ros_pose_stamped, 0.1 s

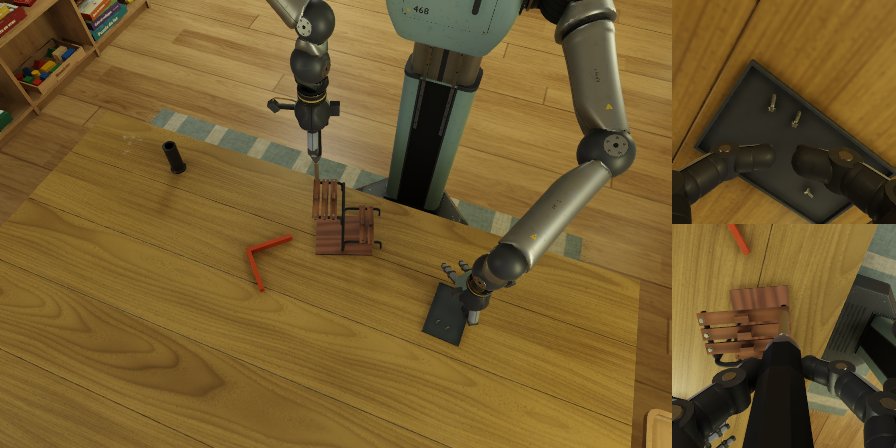R 439 -194 321, 0 0 -100, -94 -35 1, 21, tips 0 -21 144, 23 77 145, 0 17 145, -23 78 145. L 561 252 38, -10 -5 -99, 86 50 -11, 9, tips 0 14 129, 23 -103 129, 0 -12 131, -23 -103 129. Base. Camera 1106 123 1143, -50 -20 -85, -37 93 0
right_pose: {position: {x: 0.4391, y: -0.1941, z: 0.3208}, orientation: {x: 0.823, y: -0.568, z: -0.001, w: 0.003}}
right_gripper: {position: 0.0210}
right_thumb: {thumb_x: 0.0000, thumb_y: -0.0214, thumb_z: 0.1441}
right_index: {index_x: 0.0230, index_y: 0.0772, index_z: 0.1452}
right_middle: {middle_x: 0.0000, middle_y: 0.0172, middle_z: 0.1448}
right_ring: {ring_x: -0.0230, ring_y: 0.0775, ring_z: 0.1450}
left_pose: {position: {x: 0.5606, y: 0.2516, z: 0.0381}, orientation: {x: -0.500, y: -0.865, z: 0.045, w: 0.029}}
left_gripper: {position: 0.0087}
left_thumb: {thumb_x: 0.0000, thumb_y: 0.0140, thumb_z: 0.1287}
left_index: {index_x: 0.0230, index_y: -0.1029, index_z: 0.1290}
left_middle: {middle_x: 0.0000, middle_y: -0.0124, middle_z: 0.1308}
left_ring: {ring_x: -0.0230, ring_y: -0.1029, ring_z: 0.1289}
base: {forward: 0.0000, left: 0.0000, turn_left: 0.000}

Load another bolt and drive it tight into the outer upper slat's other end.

right_pose: {position: {x: 0.4386, y: -0.1940, z: 0.3170}, orientation: {x: 0.823, y: -0.568, z: -0.001, w: 0.003}}
right_gripper: {position: 0.0061}
right_thumb: {thumb_x: 0.0000, thumb_y: -0.0008, thumb_z: 0.1354}
right_middle: {middle_x: 0.0000, middle_y: -0.0115, middle_z: 0.1301}
right_ring: {ring_x: -0.0230, ring_y: 0.0781, ring_z: 0.1453}
left_pose: {position: {x: 0.5608, y: 0.2514, z: 0.0380}, orientation: {x: -0.500, y: -0.865, z: 0.045, w: 0.029}}
left_gripper: {position: 0.0091}
left_thumb: {thumb_x: 0.0000, thumb_y: 0.0139, thumb_z: 0.1289}
left_index: {index_x: 0.0230, index_y: -0.1029, index_z: 0.1291}
left_middle: {middle_x: 0.0000, middle_y: -0.0123, middle_z: 0.1308}
left_ring: {ring_x: -0.0230, ring_y: -0.1030, ring_z: 0.1291}
base: {forward: 0.0001, left: -0.0001, turn_left: 0.000}
